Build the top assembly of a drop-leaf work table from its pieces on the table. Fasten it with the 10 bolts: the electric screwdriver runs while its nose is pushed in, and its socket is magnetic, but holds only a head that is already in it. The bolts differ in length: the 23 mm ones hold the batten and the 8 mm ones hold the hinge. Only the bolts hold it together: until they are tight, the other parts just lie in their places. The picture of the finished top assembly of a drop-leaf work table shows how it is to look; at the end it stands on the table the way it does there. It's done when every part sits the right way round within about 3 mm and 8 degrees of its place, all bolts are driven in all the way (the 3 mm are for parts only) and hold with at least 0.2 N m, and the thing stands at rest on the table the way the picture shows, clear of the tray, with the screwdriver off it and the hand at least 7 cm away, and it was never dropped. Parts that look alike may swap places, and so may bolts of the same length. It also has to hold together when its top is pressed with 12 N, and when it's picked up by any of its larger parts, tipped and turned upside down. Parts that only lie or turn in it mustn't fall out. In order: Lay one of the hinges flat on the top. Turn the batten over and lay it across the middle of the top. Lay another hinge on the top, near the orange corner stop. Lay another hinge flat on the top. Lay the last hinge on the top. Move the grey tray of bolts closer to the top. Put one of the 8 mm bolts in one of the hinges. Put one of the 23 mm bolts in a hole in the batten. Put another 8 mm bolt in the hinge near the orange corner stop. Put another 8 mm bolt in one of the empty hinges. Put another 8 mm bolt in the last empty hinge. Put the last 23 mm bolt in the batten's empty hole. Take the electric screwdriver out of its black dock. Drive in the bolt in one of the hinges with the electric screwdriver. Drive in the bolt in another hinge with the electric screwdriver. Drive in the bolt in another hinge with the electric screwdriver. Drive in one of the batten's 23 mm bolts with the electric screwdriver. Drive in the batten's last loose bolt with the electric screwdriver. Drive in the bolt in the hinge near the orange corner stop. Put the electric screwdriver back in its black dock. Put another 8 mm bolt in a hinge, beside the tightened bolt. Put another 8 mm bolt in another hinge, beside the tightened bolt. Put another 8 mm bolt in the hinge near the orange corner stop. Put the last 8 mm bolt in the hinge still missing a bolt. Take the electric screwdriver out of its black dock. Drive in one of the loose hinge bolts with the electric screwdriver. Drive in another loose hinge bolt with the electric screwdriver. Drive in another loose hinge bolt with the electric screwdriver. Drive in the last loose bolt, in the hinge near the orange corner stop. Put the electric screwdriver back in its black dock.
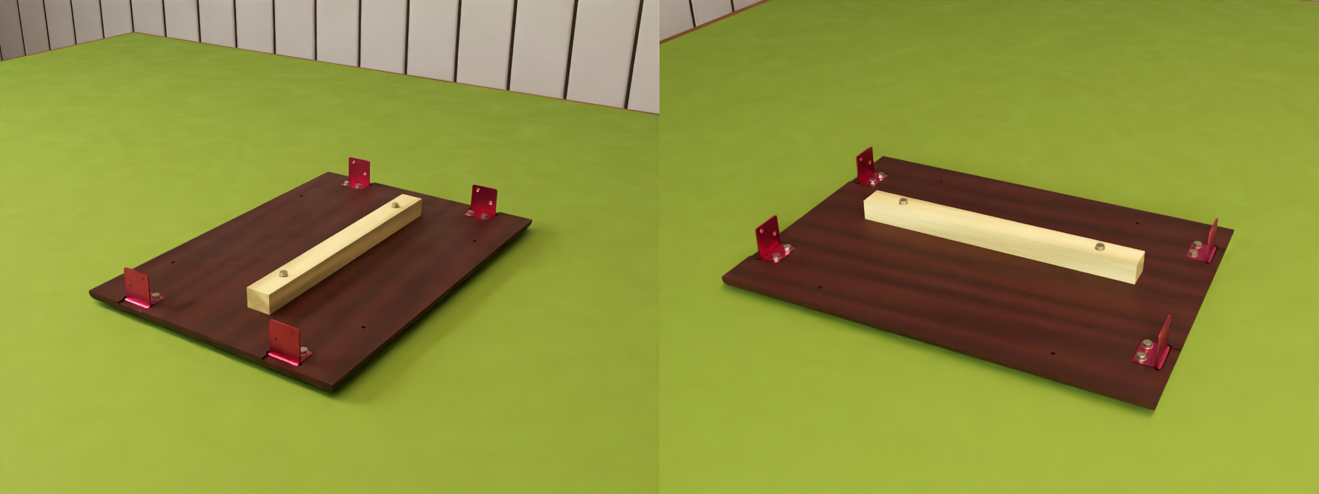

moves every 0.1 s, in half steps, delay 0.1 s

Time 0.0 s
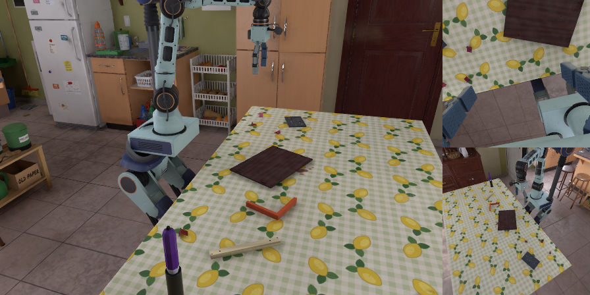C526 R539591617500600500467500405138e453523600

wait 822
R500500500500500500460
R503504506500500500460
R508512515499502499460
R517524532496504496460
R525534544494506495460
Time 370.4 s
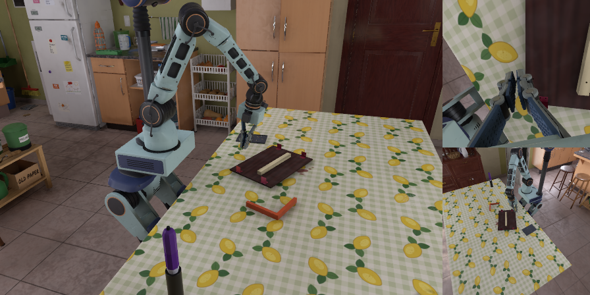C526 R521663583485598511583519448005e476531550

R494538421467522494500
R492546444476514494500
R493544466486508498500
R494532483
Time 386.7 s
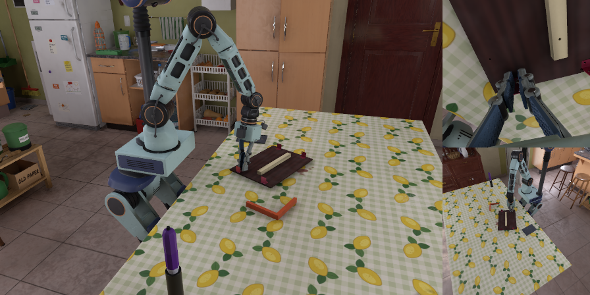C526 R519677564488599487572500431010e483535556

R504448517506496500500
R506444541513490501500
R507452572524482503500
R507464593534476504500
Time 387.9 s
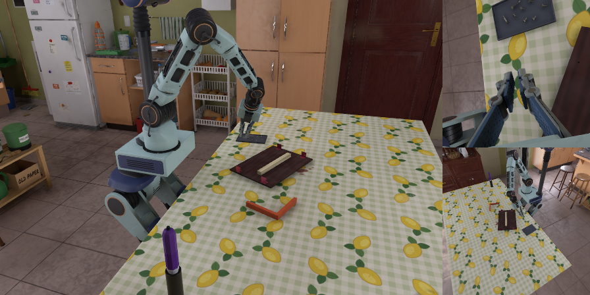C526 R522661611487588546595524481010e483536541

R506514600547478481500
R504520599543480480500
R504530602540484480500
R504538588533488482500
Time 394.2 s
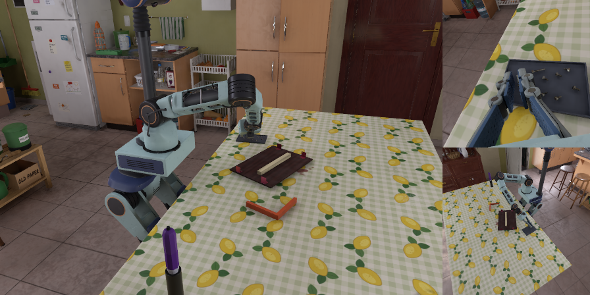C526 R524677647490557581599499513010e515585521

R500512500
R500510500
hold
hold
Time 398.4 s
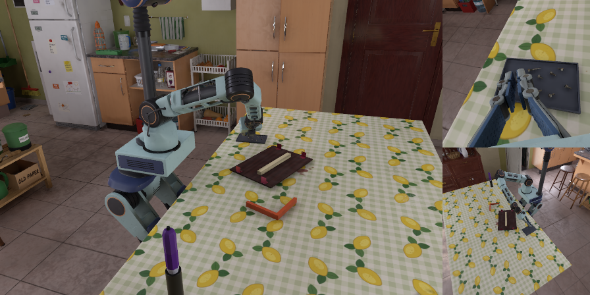C526 R527673644492562578599495514006e512577522

R545474439462492471500
R544478440458488469500
R543482441455486469500
R543482441452486470500
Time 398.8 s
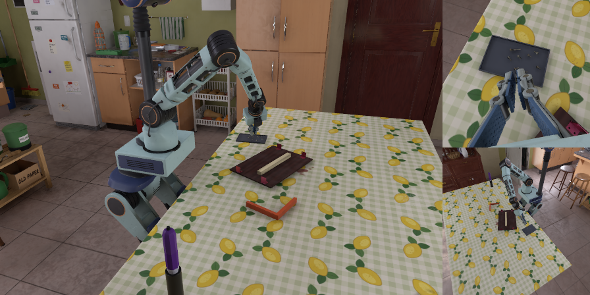C526 R535667631503581559595479524006e499550536

R541486443451486471500
R543486444449484473500
R546488444448482477500
R547492443447482478500
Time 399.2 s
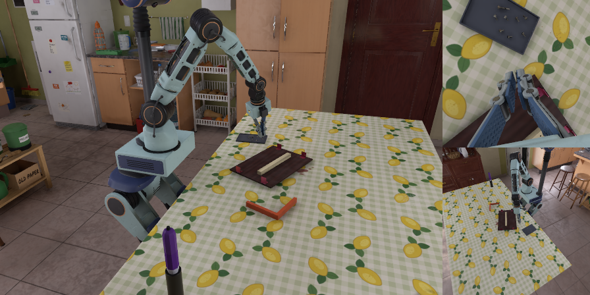C526 R544664618516595528586472544006e486536557

R547496440447484481500
R548498436445484483500
R551502433448484485500
R552508431453486489500
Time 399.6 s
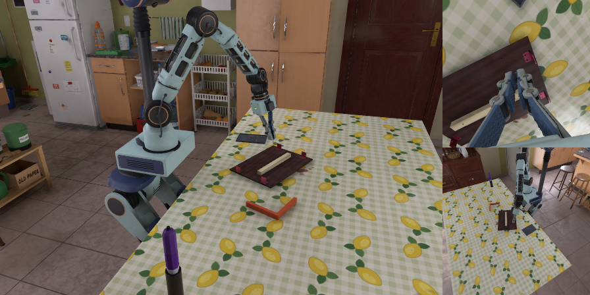C526 R554663605527596494575483563006e483536572

R543518441461490492500
R533528455471492496500
R517530475483496498500
R505526491
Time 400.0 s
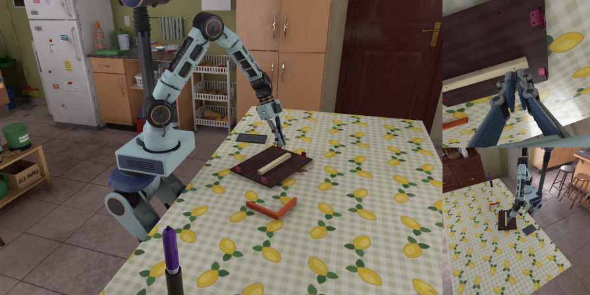C526 R563666592534589470569498572006e488541579

R500514500
R500506500
hold
hold
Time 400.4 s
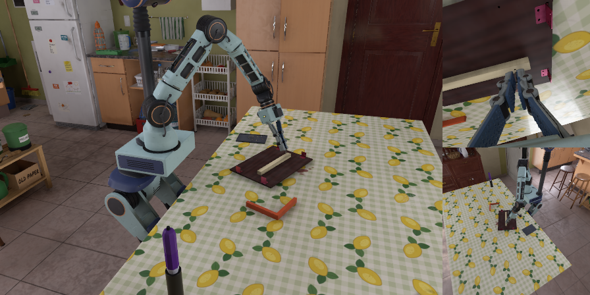C526 R564669591534588468569500572006e490543581

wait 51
R500502500
R499504501
R499506501
R499506499
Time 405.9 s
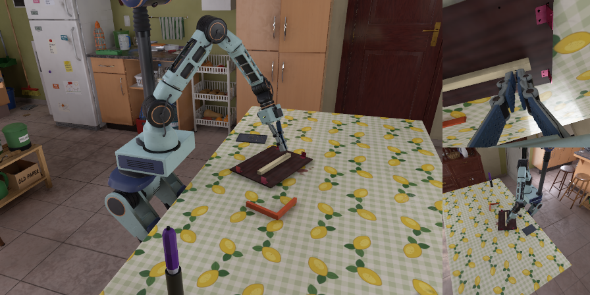C526 R564670592534588468569500572006e490544581

hold
R500504500
hold
hold
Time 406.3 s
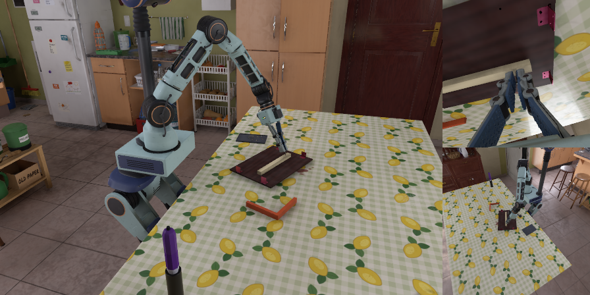C526 R564671591534588468569500572006e491544582

hold
hold
R500502500
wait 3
R499504499
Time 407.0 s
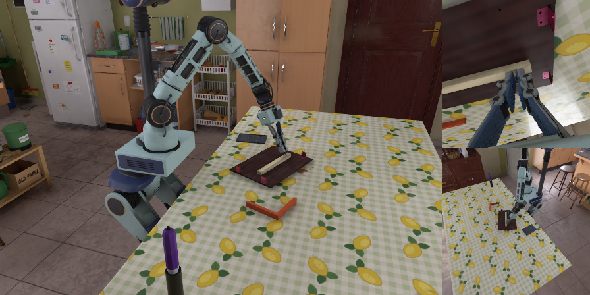C526 R564671591534588468569500572006e491544582

R500506500
R500508500
R500508500
R500508500
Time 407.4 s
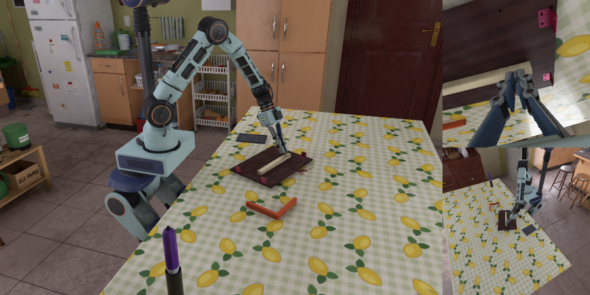C526 R564673591534588468569500572006e491545582

R500508500
R500508500
R500508500
hold
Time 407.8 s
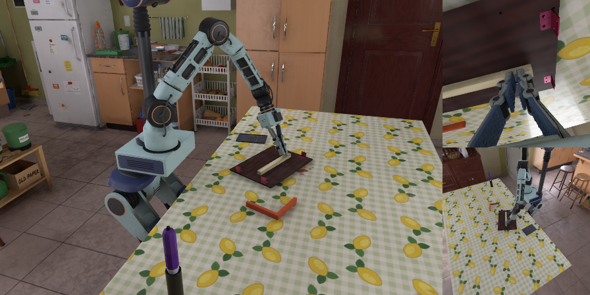C526 R564674591534588468569500572006e492546583

hold
hold
hold
Re505500491
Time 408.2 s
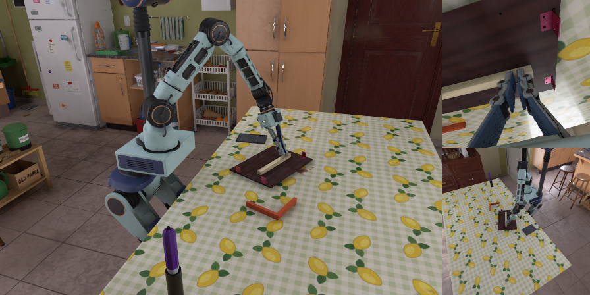C526 R564675591534588468569500572006e493546583

hold
hold
hold
hold
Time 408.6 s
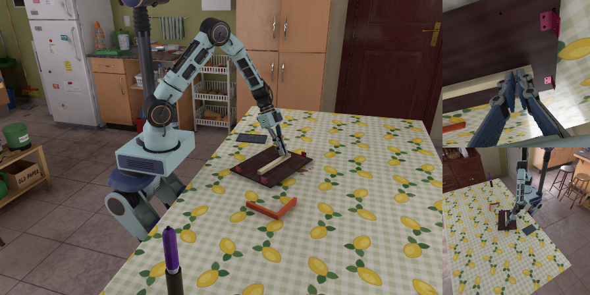C526 R564675591534588468569500572006e493546582

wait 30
R500500500500500500514
R500500500500500500504
hold
R500492500
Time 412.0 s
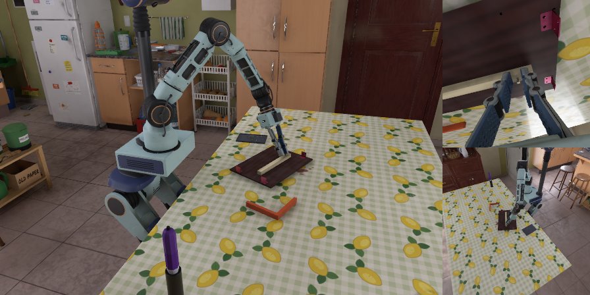C526 R563675591534588468569500572013e493546582

R499480501
R498466509504506496500
R496460516507516490500
R490468529511528483500
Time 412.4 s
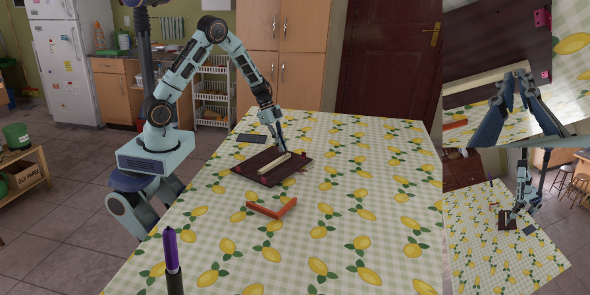C526 R563671592535588468570498571010e491544581

R485480540514540475500
R484490545519544471500
R484494545520546469500
R485498540520546469500
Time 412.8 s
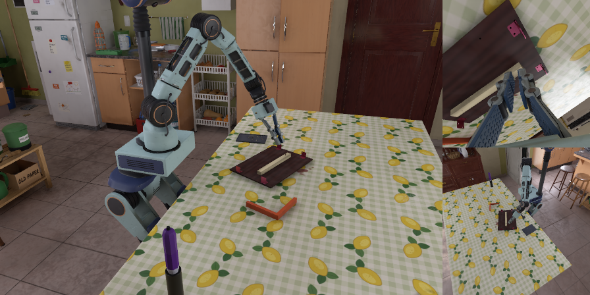C526 R560665601542584467586475545010e485541587

R487500537521544471500
R487500535523544469500
R487498532524544468500
R486500533527542468500
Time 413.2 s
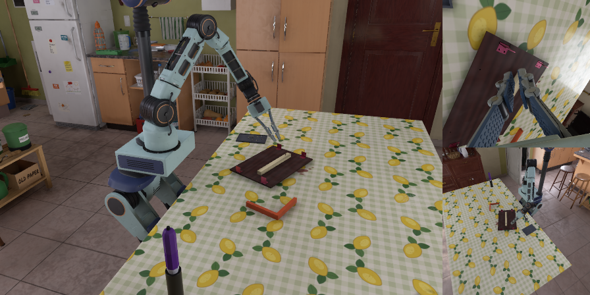C526 R558665609550579465586450508010e480543595

R487500535528542469500
R489500533528542469500
R489500533530542468500
R486502533530540468500
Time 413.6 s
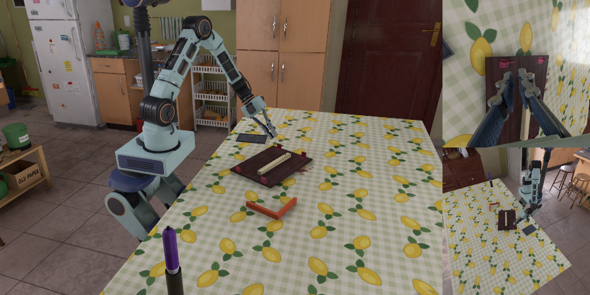C526 R555665616557574463568433471010e475544603

R486502533531540466500
R489502530533538467500
R489502533535538467500
R489504533535538467500
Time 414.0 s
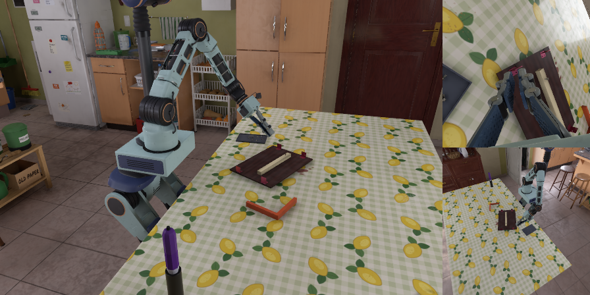C526 R553665623563568462537431438010e470548612

R487504535537536466500
R486504536538536464500
R486504536537534466500
R486506539538534467500
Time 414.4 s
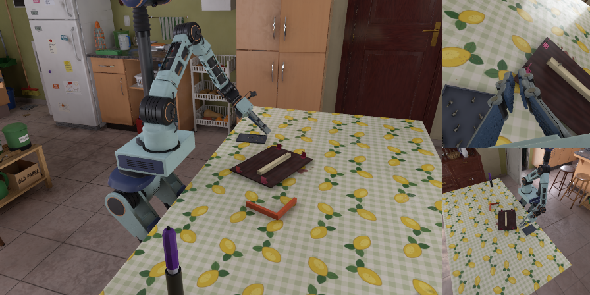C526 R550666631570561461500446416010e464552620

R485508540541532467500
R484508545542530466500
R484512547541528467500
R485518543535526470500
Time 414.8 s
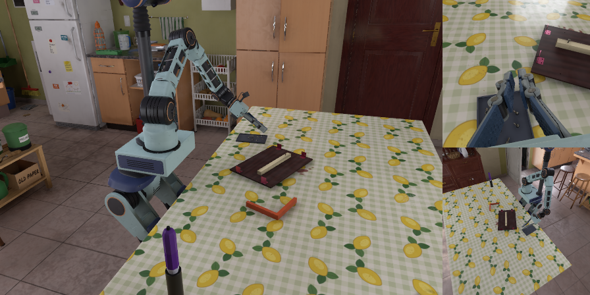C526 R546668640575554461468478408010e457559628

R489522533529520478500
R492524520518510486500
R497522506
R501514499501500499500
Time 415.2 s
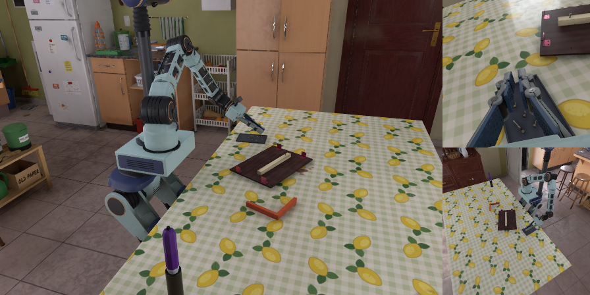C526 R544672646577550461455499411010e453567635

hold
hold
hold
hold
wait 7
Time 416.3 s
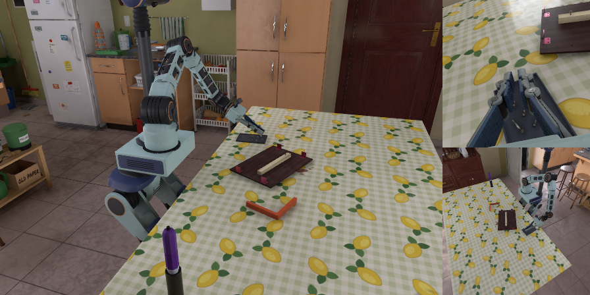C526 R544673646578549461455500411010e453569635

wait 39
R500504500
R500510500
R500514500
R500514500
R501514499
